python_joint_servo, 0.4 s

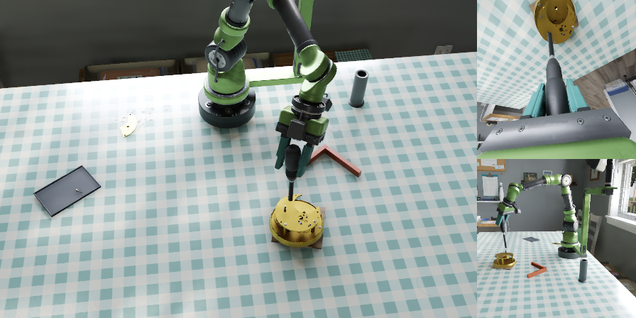R joints -51 15 -34 95 -36 67 42, 454 97 1017, 40 -27 -88, 55 84 -1, 39. Camera 1229 -98 1974, -64 7 -76, 11 99 0
arm.servo_j([-0.897, 0.253, -0.593, 1.651, -0.624, 1.163, 0.726])
arm.gripper.move(0.039)

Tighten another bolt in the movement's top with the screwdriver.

arm.servo_j([-0.864, 0.119, -0.537, 1.782, -0.546, 1.015, 0.486])
arm.gripper.move(0.029)
